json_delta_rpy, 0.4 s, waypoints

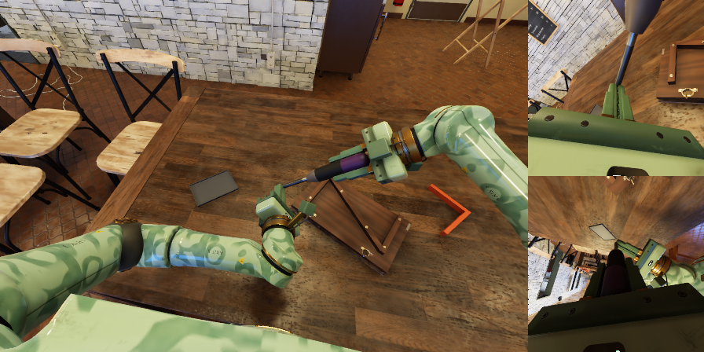R 463 -100 1016, 0 76 -65, -89 -29 -34, 33. L 450 24 916, 95 8 -31, -20 -63 -75, 2. Base. Camera 130 12 1396, 60 10 -79, 16 -99 0

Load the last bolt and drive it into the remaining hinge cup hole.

{"right": {"position": {"x": -0.7, "y": 1.5, "z": -0.5}, "rotation": {"roll": 0.5, "pitch": 0.0, "yaw": 0.0}, "grip": 0.21}, "left": {"position": {"x": -0.7, "y": 1.4, "z": 1.1}, "rotation": {"roll": 0.0, "pitch": 2.7, "yaw": -2.4}, "grip": 0.00}, "base": {"forward": 0.0, "left": 0.1, "turn_left": 0.0}}
